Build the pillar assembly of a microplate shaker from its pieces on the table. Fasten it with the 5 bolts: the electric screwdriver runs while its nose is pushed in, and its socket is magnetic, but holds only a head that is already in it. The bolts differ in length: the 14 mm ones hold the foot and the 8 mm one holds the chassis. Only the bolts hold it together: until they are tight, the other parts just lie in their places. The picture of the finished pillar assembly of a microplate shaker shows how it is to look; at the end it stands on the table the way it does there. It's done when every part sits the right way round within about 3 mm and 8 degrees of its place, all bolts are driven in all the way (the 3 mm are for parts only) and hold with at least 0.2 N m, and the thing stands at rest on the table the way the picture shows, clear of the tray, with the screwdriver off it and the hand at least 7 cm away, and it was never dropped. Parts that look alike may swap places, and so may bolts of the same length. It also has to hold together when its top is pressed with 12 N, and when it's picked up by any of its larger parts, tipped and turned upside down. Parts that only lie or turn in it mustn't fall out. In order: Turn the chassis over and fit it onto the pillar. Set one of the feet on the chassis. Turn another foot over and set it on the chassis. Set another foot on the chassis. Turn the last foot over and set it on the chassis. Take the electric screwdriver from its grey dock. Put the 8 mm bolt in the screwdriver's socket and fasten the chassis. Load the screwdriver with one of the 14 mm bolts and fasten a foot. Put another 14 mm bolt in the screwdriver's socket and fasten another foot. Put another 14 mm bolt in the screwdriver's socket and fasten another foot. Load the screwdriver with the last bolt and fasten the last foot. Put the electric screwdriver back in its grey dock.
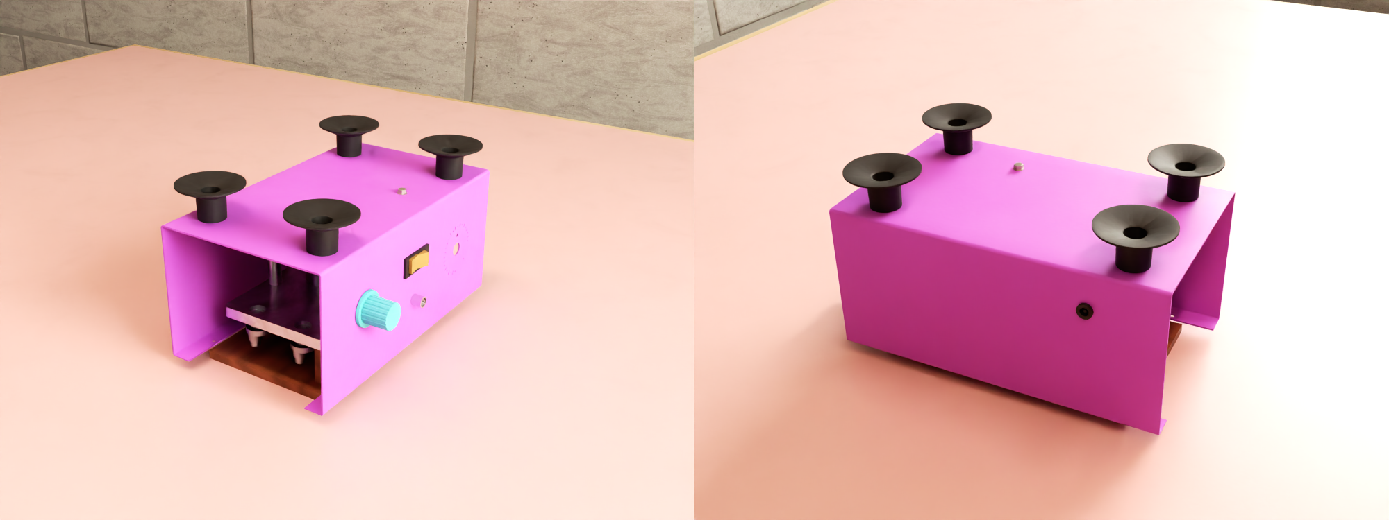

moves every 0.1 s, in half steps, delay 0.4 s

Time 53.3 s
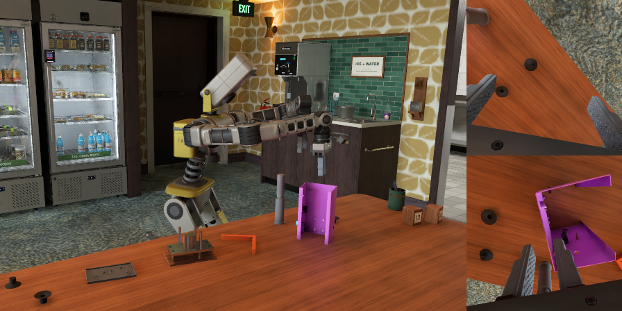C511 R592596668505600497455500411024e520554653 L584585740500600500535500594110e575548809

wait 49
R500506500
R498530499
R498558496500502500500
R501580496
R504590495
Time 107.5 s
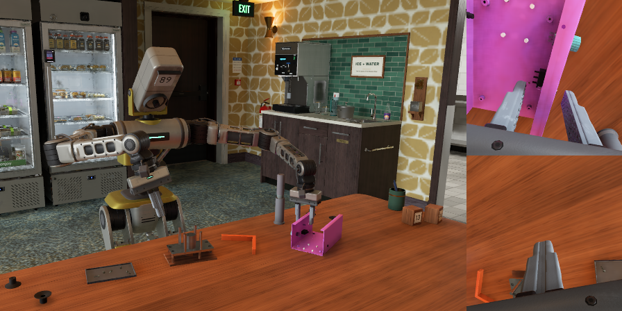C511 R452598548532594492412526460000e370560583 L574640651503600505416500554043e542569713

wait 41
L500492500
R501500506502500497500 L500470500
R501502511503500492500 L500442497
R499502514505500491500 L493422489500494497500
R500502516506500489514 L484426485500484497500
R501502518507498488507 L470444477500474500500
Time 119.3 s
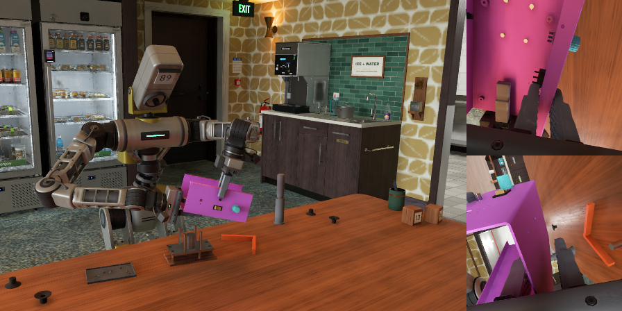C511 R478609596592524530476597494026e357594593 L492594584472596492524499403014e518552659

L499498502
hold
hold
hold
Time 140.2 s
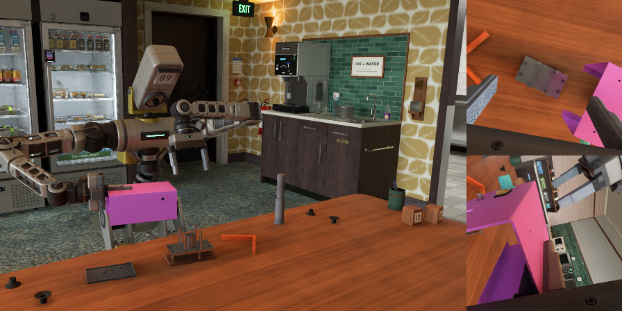C511 R423590589596501529500400501001e314565612 L468581612519594472417500445107e519536665

R584522538
R586520537
R586518537
R583520537
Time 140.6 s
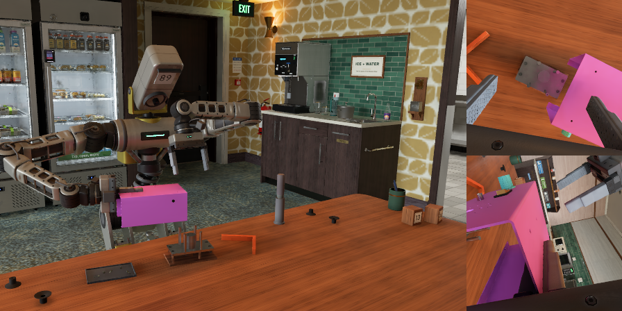C511 R433594594596501529500400501001e317569609 L468581612519594472417500445107e519536665

R571532533
R553544526500500497500
R530552516
R512552507
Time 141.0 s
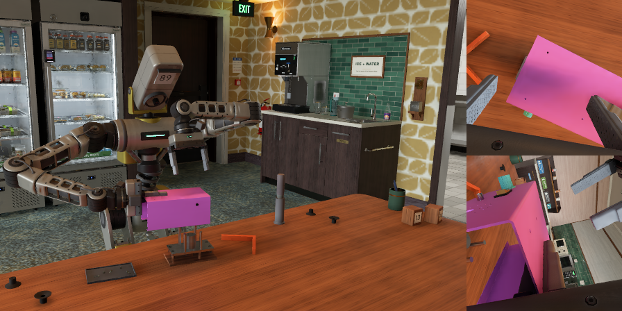C511 R451599602596501529500400501001e328580601 L468581612519594472417500445107e519536665

R502552501
R500554500
R502556501
R502556501
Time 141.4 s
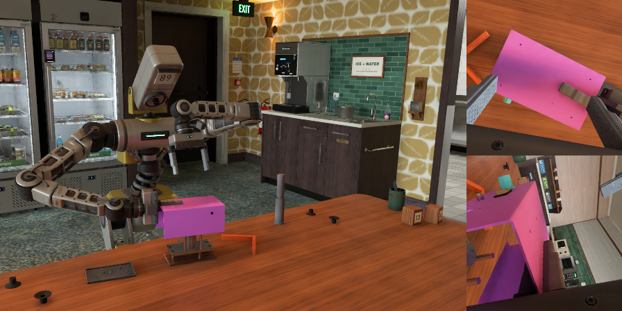C511 R461609606596500528500400502001e338590599 L468581612519594472417500445107e519536665

R500546503
R500534503
R500518503
hold
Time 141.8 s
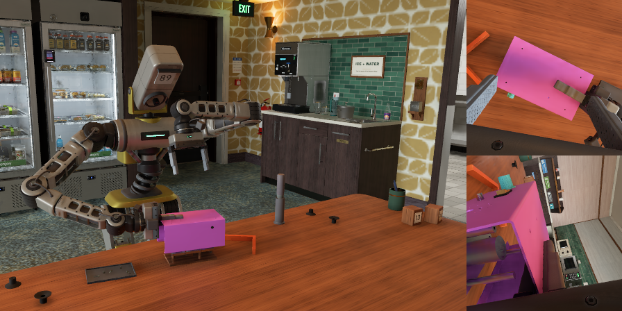C511 R461621606596500529500400502001e341597601 L468581612519594472417500445107e519536665

hold
hold
hold
hold
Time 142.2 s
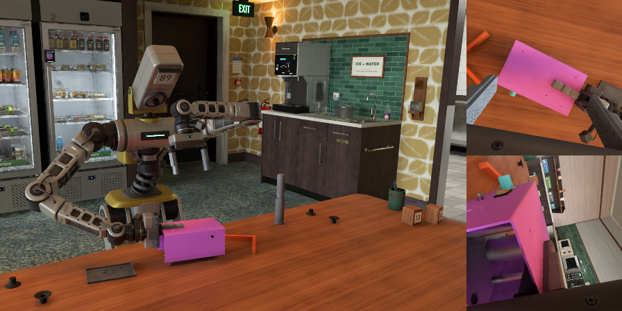C511 R461628606596500529500400502001e343601603 L468581612519594472417500445107e519536665

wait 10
R498502499
R497510498
R498514499502498497500
R500512500
R500506500
hold
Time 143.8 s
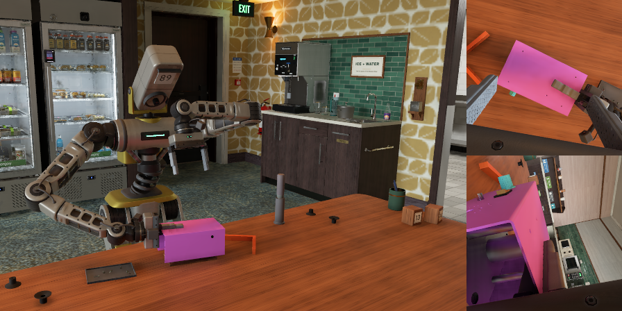C511 R461629606596501529500400502001e343601603 L468581612519594472417500445107e519536665

hold
hold
hold
hold
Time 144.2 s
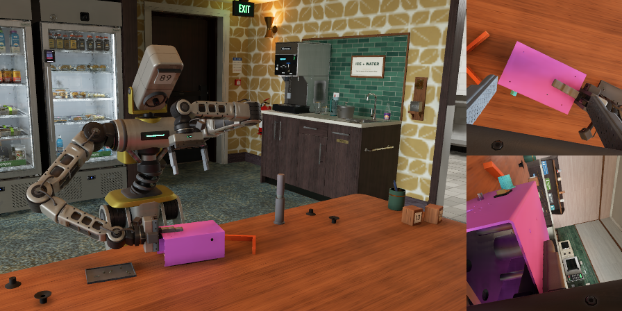C511 R461631606596500530499400501001e344602603 L468581612519594472417500445107e519536665

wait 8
R500504500497500500523
hold
hold
hold
hold
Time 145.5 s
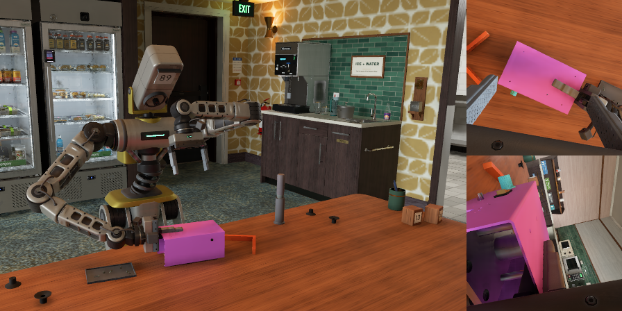C511 R461631606596499529499400500001e344602603 L468581612519594472417500445107e519536665

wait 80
R488500496 L502500501
R465500490 L505500504
R442498483 L506500505
R432498477 L508498506
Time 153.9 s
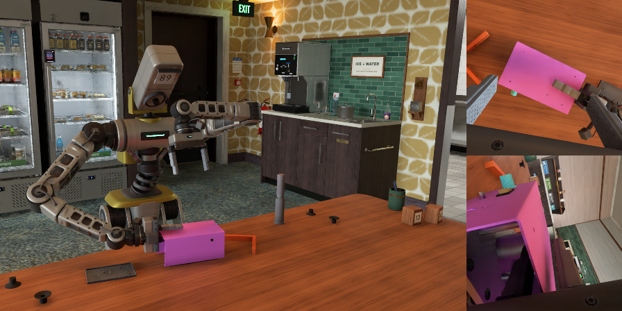C511 R461632606596500529499400501024e344603603 L468581612519594472417500445107e519536665

R428498472499498502504 L509498505
R426500468496496505500 L511500506
R431504464491492511500 L509500507
R441508462487488520500 L511500509
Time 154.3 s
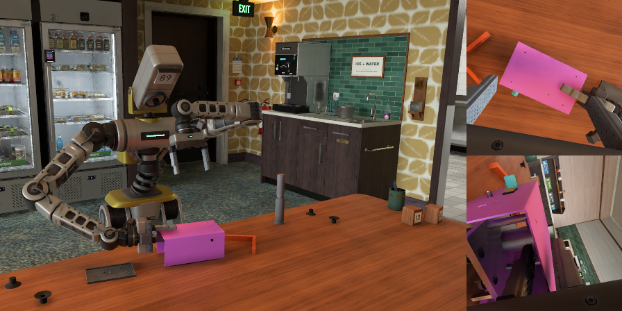C511 R454632604596500529500400501024e339600604 L469581613519594472417500445107e520536666

R452508457483484525503 L511500509
R459508458480482525500 L512502507
R459508458480484525503 L512502507
R458506457482484526500 L514500508
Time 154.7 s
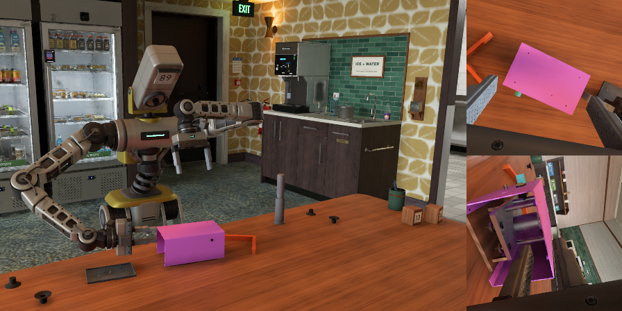C511 R439632597595505532504400505028e330591605 L471581614519594472417500445107e522537668

R458506457482482526504 L514500511
R458506457479482527500 L515500510
R456508456479484527503 L515500510
R456510456482484526500 L514500511
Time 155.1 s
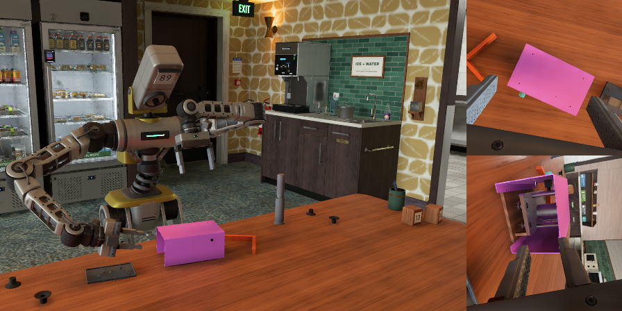C511 R429633588587527541521404519034e329583601 L474581616519594472417500445107e524537670

R455510457482484526503 L516500512
R456506456480484525500 L517500511
R456504456482482526503 L515500510
R455506457481482528500 L514500508
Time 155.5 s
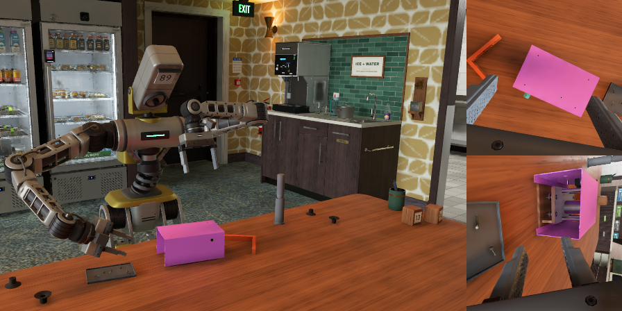C511 R419635579574550545536414536041e330577599 L477581618519594472417500445107e526538673

R455506454479484527503 L514500508
R455506454480484525500 L513498510
R454508451482484526503 L511498509
R454508451482482526500 L511500509
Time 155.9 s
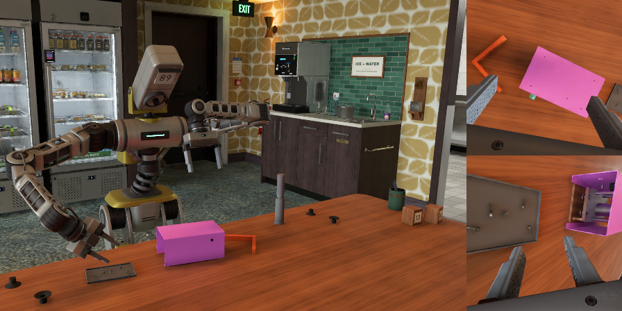C511 R409636569557569545546428552047e333574596 L480581620519594472417500445107e529538677

R454506451481482528503 L509500507
R454504451479484527500 L509500507
R454502451480484525503 L508500506
R453502453482484526500 L508500506
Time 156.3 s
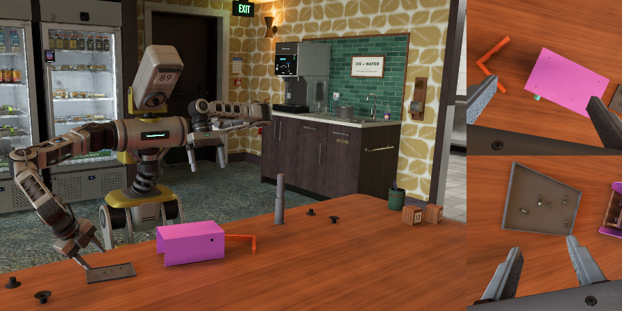C511 R400638561539583540551444565053e337572593 L483581622519594472417500445107e531539680

R454500451481484528504 L506500505
R454502451479482527500 L506500505
R457500454480482525500 L505500504
R458500457482486524500 L504500501
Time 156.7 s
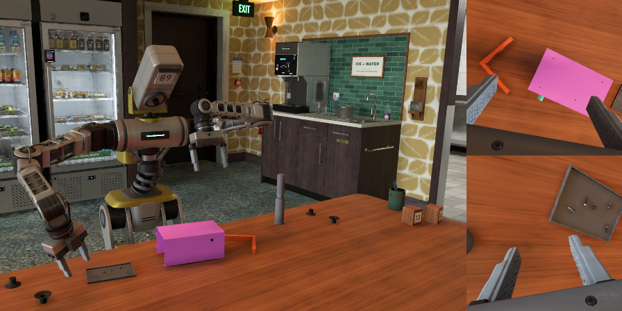C511 R390639550517593531551464578059e342569590 L485581624519594472417500445107e532539682

R467498461485488519503 L504500501
R478500473492492514500 L503500502
R487500485494496508500
R495500493496498505500
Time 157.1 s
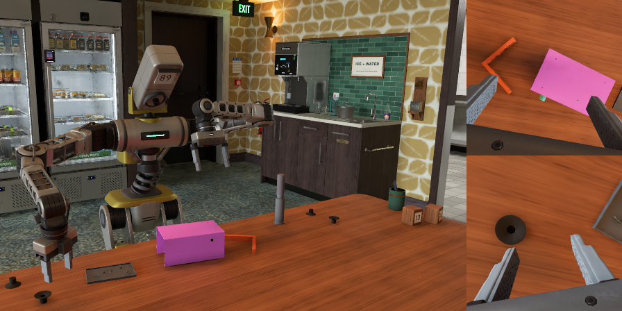C511 R380639540495598518545486588063e345568588 L486581625519594472417500445107e533540683

hold
hold
hold
hold
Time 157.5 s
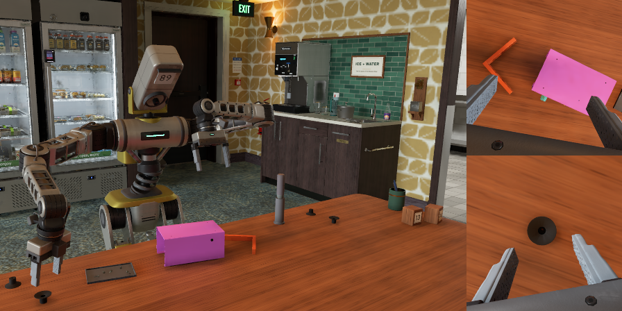C511 R374639533481598508539500592066e348567587 L487581625519594472417500445107e533540684

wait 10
R497504500500500500497
R493520502500500500507
R489538504500500500504
R488550506
R489552504
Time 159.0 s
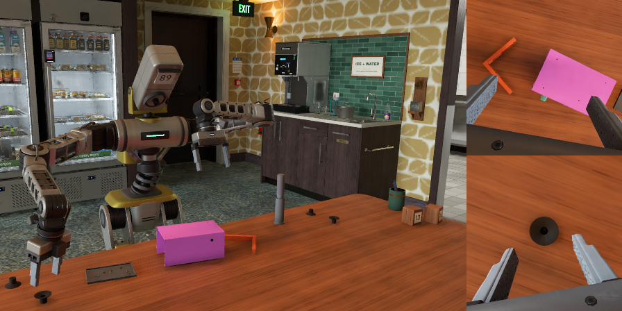C511 R373639532480598508539501592066e348567587 L487581625519594472417500445107e533540684

R491542505
R492528504
R496512502
hold
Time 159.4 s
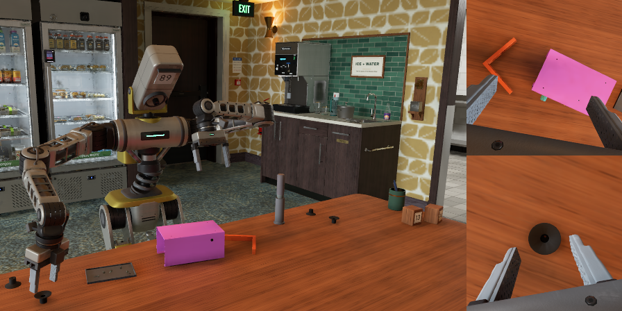C511 R372644533480598508539500592060e348570588 L487581625519594472417500445107e533540684

hold
hold
hold
hold
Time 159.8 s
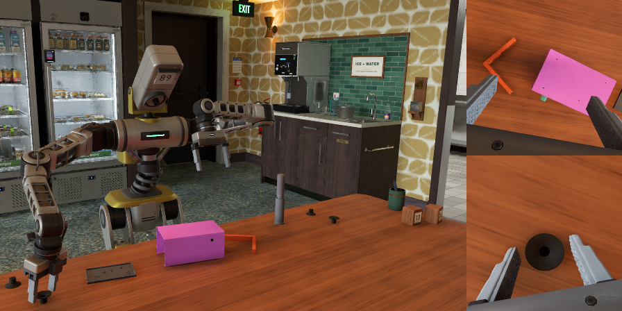C511 R370652534480598508539501592060e348573588 L487581625519594472417500445107e533540684

hold
hold
hold
R500500500501500498479
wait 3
R500500500500500500493
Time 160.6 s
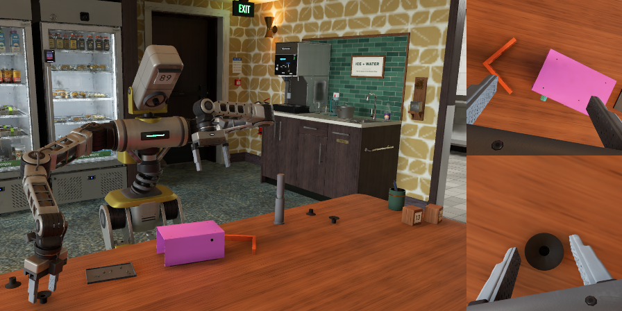C511 R370652534480598508539500592057e348573588 L487581625519594472417500445107e533540684

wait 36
R500488500
R500464500e490476500
R511446509500494500500
R536442526500484500500
R555450540500476500500
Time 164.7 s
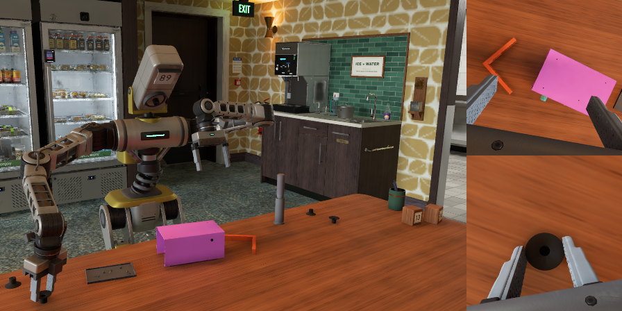C511 R370652534481598508539500592044e348573588 L487581625519594472417500445107e533540684

R569462549500470500500
R573472552502468501500
R573478552502466501500
R572478554501466498500
